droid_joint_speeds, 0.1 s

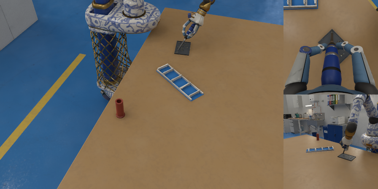R joints 4 44 11 100 -36 67 -84, 458 -82 103, -33 -46 -82, -44 85 -30, 20, tips 0 -18 145, 20 12 145, -12 7 146. Torso joints 530. Base. Camera 670 -1577 1056, -24 67 -71, 95 33 -1

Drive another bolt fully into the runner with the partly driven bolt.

[-0.49, 0.90, -0.17, -0.98, -0.10, 0.98, 0.08, 0.88, 0.000, 0.000, 0.000, 0.000, 0.000, 0.000, 0.000, 0.000, 0.000, 0.000, 0.000, 0.000, 0.00]
